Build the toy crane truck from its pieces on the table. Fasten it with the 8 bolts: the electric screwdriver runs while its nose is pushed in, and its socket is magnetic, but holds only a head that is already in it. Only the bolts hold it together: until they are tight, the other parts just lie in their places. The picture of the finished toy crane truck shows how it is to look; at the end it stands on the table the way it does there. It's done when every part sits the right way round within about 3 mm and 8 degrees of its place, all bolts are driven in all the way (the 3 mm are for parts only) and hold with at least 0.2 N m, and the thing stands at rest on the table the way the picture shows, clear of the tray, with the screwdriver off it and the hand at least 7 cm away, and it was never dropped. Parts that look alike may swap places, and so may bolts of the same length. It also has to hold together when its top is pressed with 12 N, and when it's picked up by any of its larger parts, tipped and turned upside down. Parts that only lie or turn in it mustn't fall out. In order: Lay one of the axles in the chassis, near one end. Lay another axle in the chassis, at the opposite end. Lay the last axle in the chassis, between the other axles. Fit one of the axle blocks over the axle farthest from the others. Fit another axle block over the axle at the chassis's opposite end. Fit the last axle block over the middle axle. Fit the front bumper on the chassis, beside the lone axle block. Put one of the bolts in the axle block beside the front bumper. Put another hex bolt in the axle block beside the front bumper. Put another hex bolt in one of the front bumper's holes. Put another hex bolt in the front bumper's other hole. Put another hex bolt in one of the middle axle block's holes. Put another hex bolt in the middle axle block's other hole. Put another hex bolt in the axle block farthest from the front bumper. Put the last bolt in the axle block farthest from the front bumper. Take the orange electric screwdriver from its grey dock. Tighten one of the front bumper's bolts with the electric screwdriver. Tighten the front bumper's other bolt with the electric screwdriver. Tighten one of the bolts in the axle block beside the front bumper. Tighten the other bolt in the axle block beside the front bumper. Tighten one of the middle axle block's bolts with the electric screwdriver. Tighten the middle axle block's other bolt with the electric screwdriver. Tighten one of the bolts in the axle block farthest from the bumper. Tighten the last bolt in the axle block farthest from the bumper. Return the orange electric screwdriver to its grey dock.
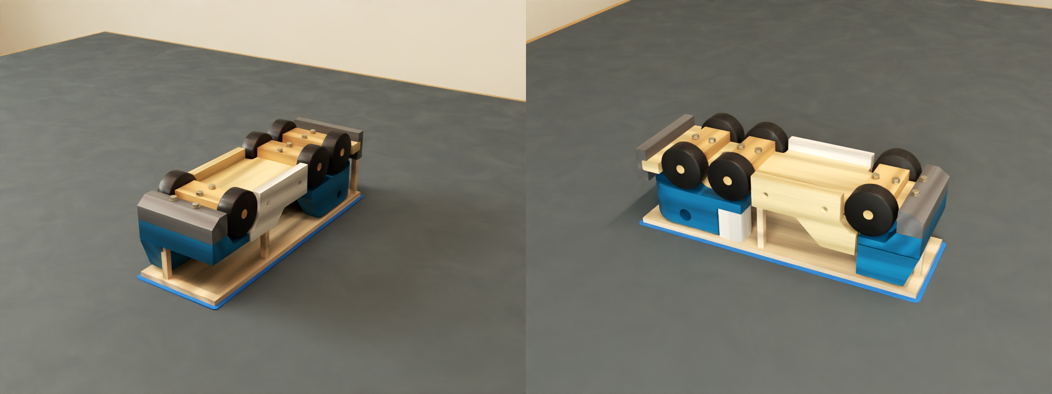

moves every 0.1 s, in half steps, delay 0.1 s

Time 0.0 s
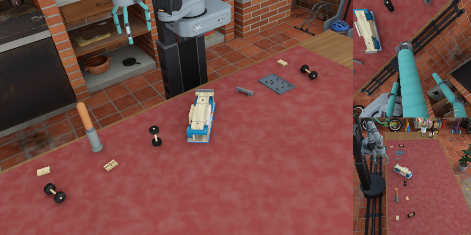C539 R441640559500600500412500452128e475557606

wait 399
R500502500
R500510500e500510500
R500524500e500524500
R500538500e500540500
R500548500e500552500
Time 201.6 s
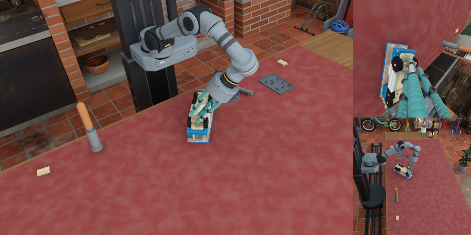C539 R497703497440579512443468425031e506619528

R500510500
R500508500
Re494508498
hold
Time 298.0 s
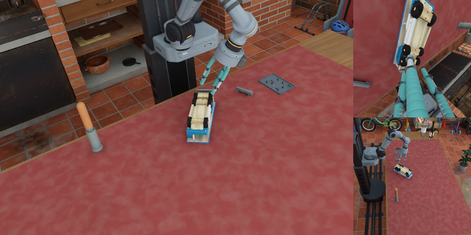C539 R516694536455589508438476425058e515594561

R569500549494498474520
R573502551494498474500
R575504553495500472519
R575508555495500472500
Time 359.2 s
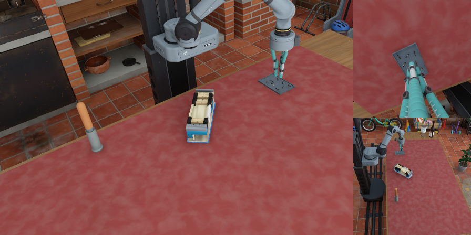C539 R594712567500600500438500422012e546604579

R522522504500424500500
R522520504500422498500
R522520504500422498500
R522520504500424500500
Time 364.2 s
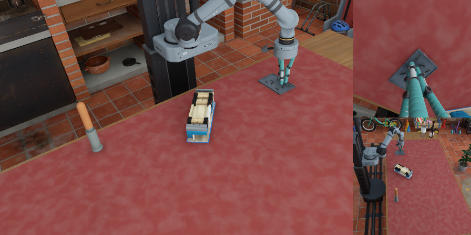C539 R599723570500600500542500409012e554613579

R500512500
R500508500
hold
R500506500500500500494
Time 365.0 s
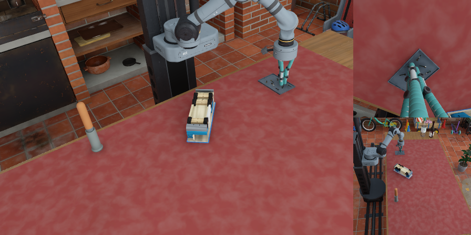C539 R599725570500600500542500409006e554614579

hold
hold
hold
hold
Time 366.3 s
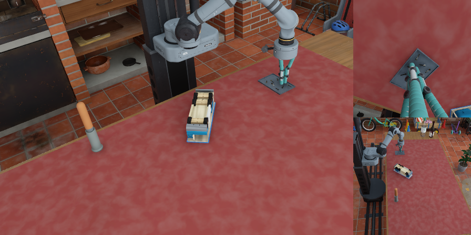C539 R599723570500600500531500405005e554612579

R502510502500542500500
R500512502500522500500
R500508502
R500502500500502500500
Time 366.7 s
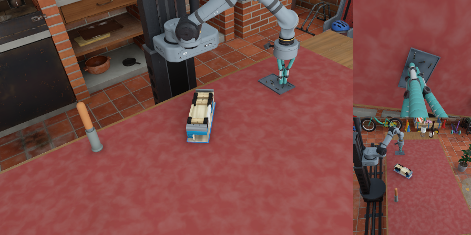C539 R599724571500600500500500400005e554613580

R500500500
hold
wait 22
R504502500
R506504500500500500514
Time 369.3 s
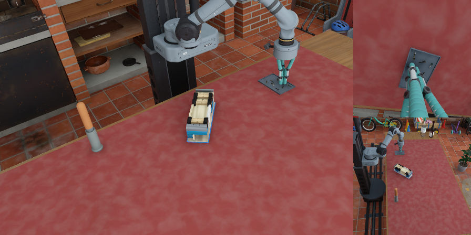C539 R599724571500600500499500400005e555613580

R506504500500500500503
hold
R504502502
R506500504
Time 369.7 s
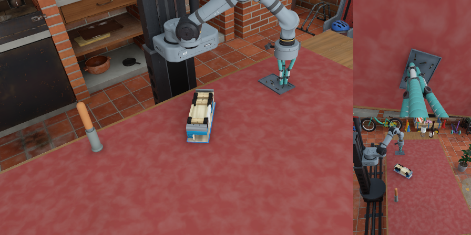C539 R600725571500600500499500400007e555614580

R506498502
R504494500
R504492500500500498500
R502490502
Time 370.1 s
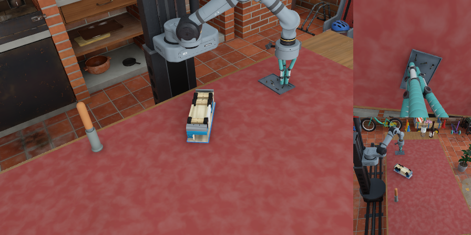C539 R601724571500600500499500400009e556614580

R504490504
R504492504
R504496502
R506500502
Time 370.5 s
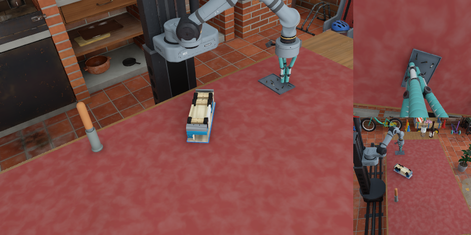C539 R602722572501600500499500400008e555613581

R508502504
R508502504
R506502504
R506500504
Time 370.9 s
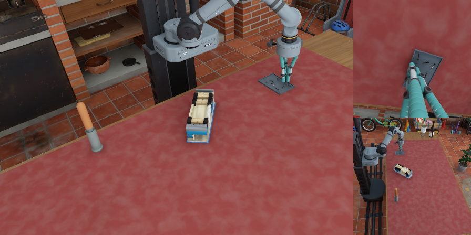C539 R603723572501600500499500400008e556613581

R504498502
R504496500
hold
hold
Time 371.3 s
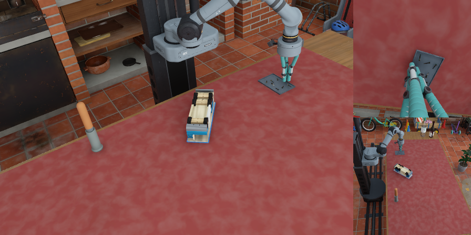C539 R604722573501600500499500400008e557613581

R500500502500500500492
hold
R500500500
hold
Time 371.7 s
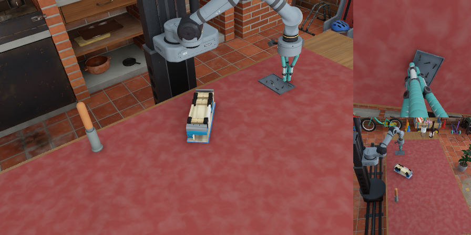C539 R604722573501600500499500400007e557613581

hold
hold
hold
R498492498
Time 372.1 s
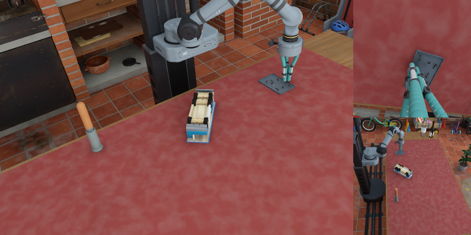C539 R604722573501600500499500400006e557613581

R494484498
R488482496
R486484492
R490490494
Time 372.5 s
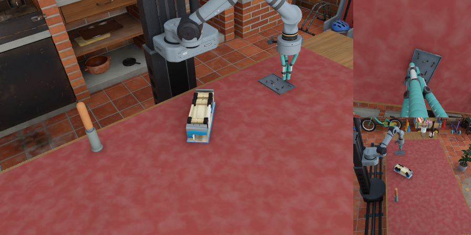C539 R603719572501600500499500400006e555611581

hold
hold
hold
hold
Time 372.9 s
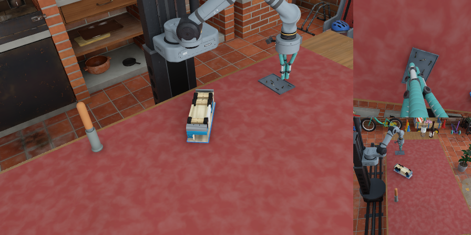C539 R601718572501600500499500400006e554610581

hold
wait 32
R500496500
R496478496
R488456490
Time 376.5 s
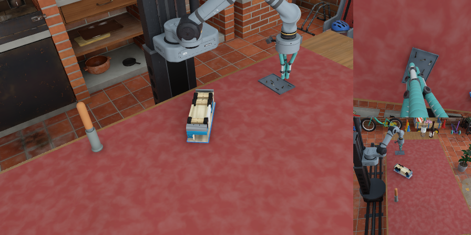C539 R601717572501600500499500400006e554610581

R474436482500504500500
R462426475500506502500
R445440463500512502500
R431460449500522502500
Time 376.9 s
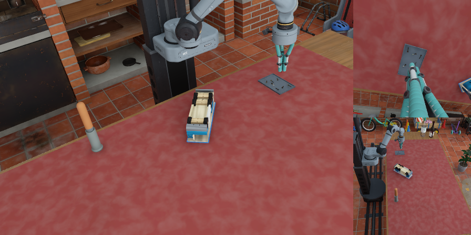C539 R595703567501600500496500400006e545602580

R421478441500526502500
R417488440498528502500
R419496439498528502500
R421500441498528502500
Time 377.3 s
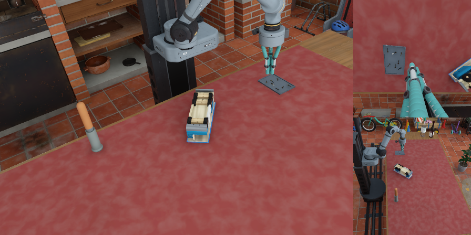C539 R578699554501600499476499403006e531596575

R421502439500530502500
R421500439500530502500
R421498439498528500500
R421498439498528500500
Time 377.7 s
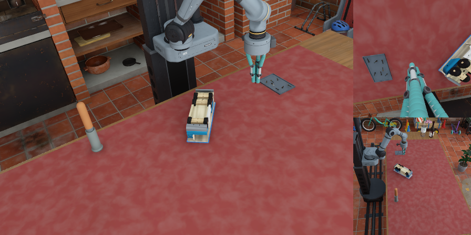C539 R560699541500600499455499411006e520594569

R419498439498530500500
R419498439498530502500e448502475
R421498439498530502500
R421498439498528500500
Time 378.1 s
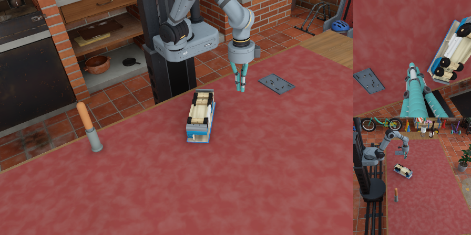C539 R542698528499600497436497423006e508593564

R419502437498528500500
R417502438498528500500
R415500440498530500500
R415500442498530500500
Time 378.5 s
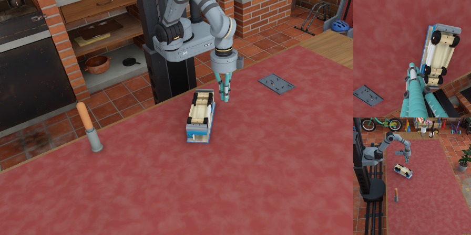C539 R526699516499600497422498437006e498594558

R419500441498528500500
R421502441498528500500
R419502441496528500500
R421504445496528500500
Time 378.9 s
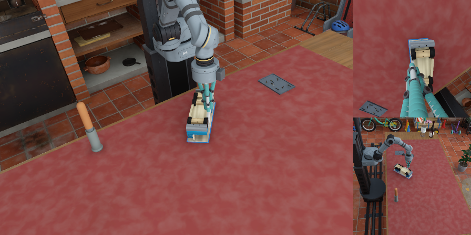C539 R506699501499600497409498458006e489596552

R443514461498520500500
R472526479498510500500
R492522492498504502500
hold
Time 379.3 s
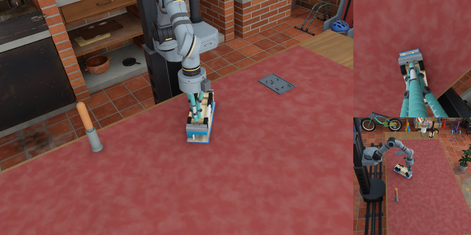C539 R495703494499600496404498470006e483599547

hold
hold
hold
hold
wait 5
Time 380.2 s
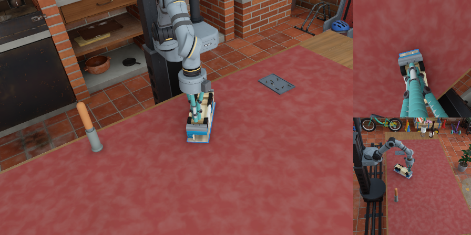C539 R495703494498600495404497471006e483599546

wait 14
R502500502
R502500504
R502502504
hold
R500502502
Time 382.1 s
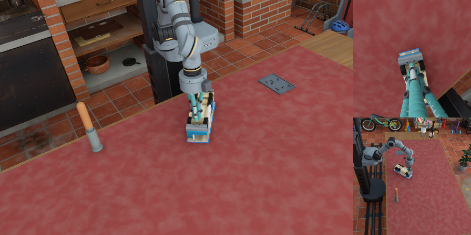C539 R496703495498600495404497471006e483599547

hold
R500502500
hold
R500504500
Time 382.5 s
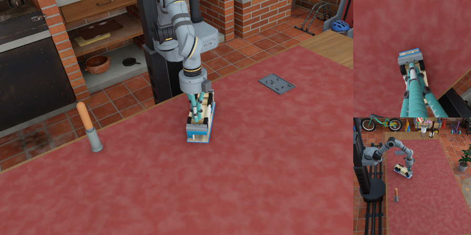C539 R496703495498600495404497471006e483599547

R500506500
hold
hold
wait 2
R500500500500500500514
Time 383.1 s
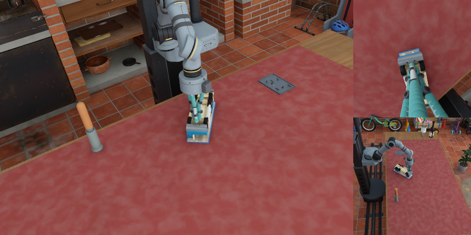C539 R496704495498600495404497471006e483599546

R500500500500500500505
hold
hold
hold
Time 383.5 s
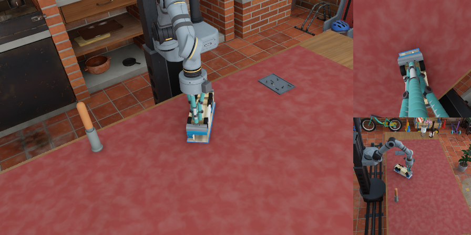C539 R496704495498600495404497471011e483599546

hold
hold
hold
hold
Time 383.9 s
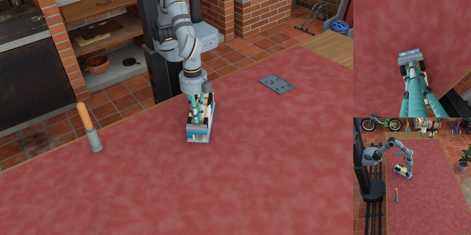C539 R496704495498600495404497471011e483599546

hold
hold
hold
hold
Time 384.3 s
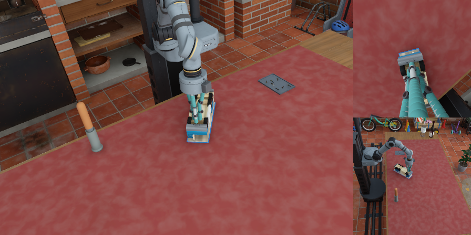C539 R496704495498600495404497471011e483599546

hold
hold
hold
hold
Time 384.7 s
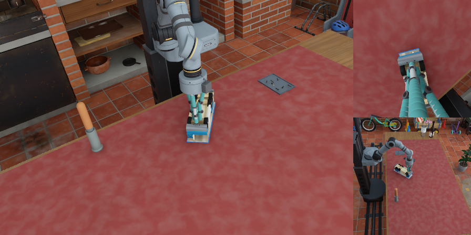C539 R496704495498600495404497471011e483599546

hold
hold
hold
hold
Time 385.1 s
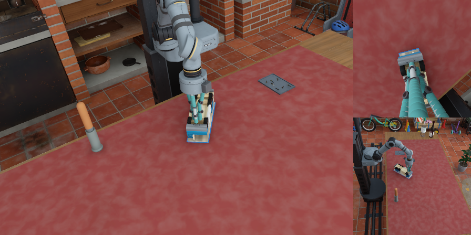C539 R496704495498600495404497471011e483599546

hold
hold
hold
hold
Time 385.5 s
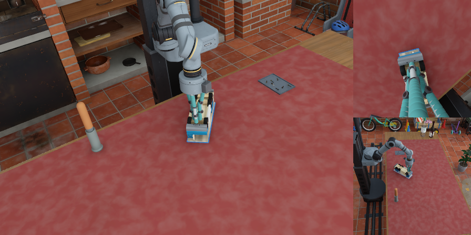C539 R496704495498600495404497471011e483599546

hold
hold
hold
hold
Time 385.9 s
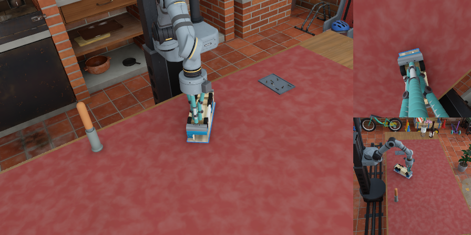C539 R496704495498600495404497471011e483599546

hold
hold
hold
hold
